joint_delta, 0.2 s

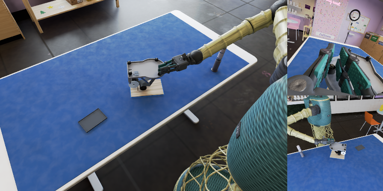R joints 84 91 60 124 50 -29 -164, 593 -346 232, 68 73 -3, 73 -69 -1, 15. Torso joints 717. Base. Camera 395 410 981, 23 -57 -79, -92 -38 0

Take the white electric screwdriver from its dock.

B500500500
